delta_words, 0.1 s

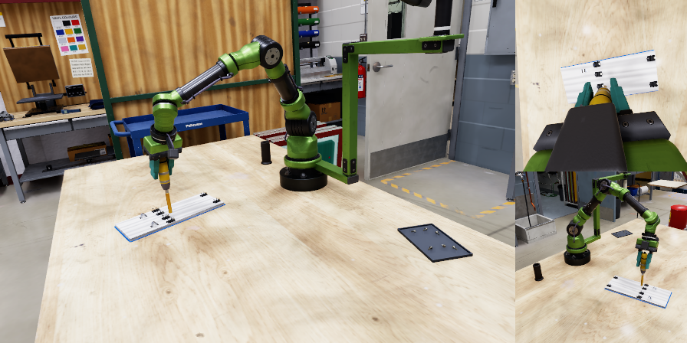R -309 322 976, -28 90 33, 77 1 64, 34. Camera 473, -3 33 94, 100 8 0

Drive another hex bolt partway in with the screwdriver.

R left 3 down 1 close 34
